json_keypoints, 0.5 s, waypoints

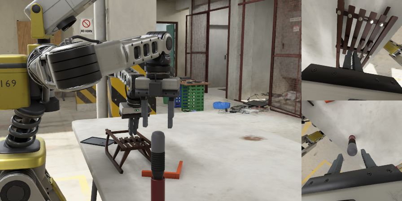R 312 -345 249, 0 0 -100, 87 -50 0, 56. L 357 63 119, -1 28 -96, -100 -3 0, 6. Base. Camera 22 -1134 447, 32 93 -16, 95 -32 0
{"right": {"points": [312.5, -344.8, 368.9, 279.2, -325.9, 249.0, 345.0, -363.8, 248.8]}, "left": {"points": [358.2, 29.0, 234.7, 344.1, 62.2, 119.5, 370.2, 63.0, 119.5]}, "base": [0.0, 0.0, 0.000]}

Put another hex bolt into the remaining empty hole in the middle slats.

{"right": {"points": [312.3, -344.4, 369.7, 279.1, -325.4, 249.8, 344.8, -363.4, 249.6]}, "left": {"points": [360.4, 30.3, 231.9, 347.6, 63.3, 116.6, 371.4, 64.0, 116.6]}, "base": [-0.5, 0.0, 0.000]}
